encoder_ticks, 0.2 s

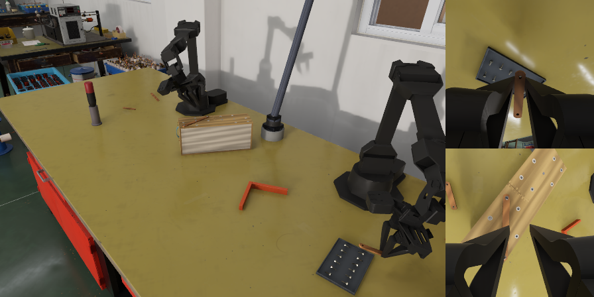R joints 41 12 84 27 85 25, 316 -128 197, -30 35 -89, -15 90 40, 26. L joints -40 6 113 21 64 -101, 369 645 84, 20 -26 -94, 78 63 -1, 12. Camera 1002 781 664, -58 -64 -50, -74 67 1
2510,2181,3007,2358,3013,2336,26,1588,2112,3334,2291,2774,898,12

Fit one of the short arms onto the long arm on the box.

2444,2180,3029,2514,3013,2218,26,1614,2059,3391,2359,2787,914,8
